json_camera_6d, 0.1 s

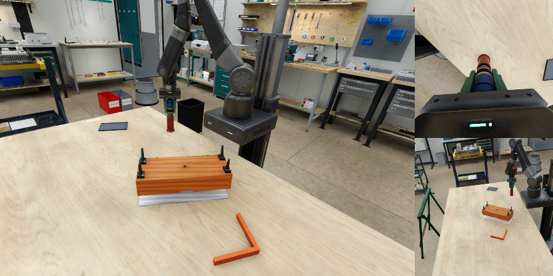R -204 -151 1151, -7 88 47, -98 3 -19, 36. Base. Camera 552, 7 -88 -48
{"arm": {"position": [-0.204, -0.151, 1.151], "rotation": [0.181, 0.471, -0.863, -0.981, 0.027, -0.190], "gripper": 0.036}, "base": [0.000, 0.000, 0.000]}

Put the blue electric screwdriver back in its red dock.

{"arm": {"position": [-0.205, -0.152, 1.152], "rotation": [0.181, 0.474, -0.862, -0.981, 0.023, -0.193], "gripper": 0.062}, "base": [0.000, 0.000, 0.000]}
